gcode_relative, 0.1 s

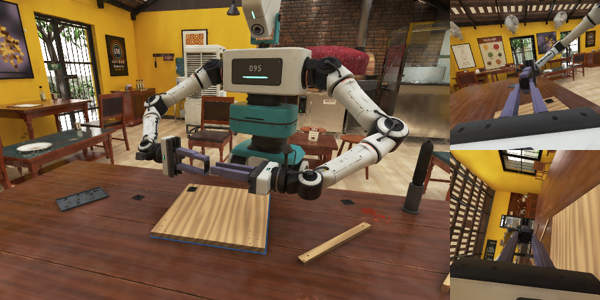R 481 -9 165, 10 100 0, 0 0 -100, 36. L 477 35 163, 10 -99 0, -99 -10 -1, 26. Base. Camera 1046 389 440, -82 -47 -31, -50 87 1

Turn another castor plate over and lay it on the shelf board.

T1 G91 G1 X0.0 Y0.0 Z0.0 A0.0 B0.0 C0.0 S0.1
T2 G91 G1 X0.7 Y-1.9 Z0.5
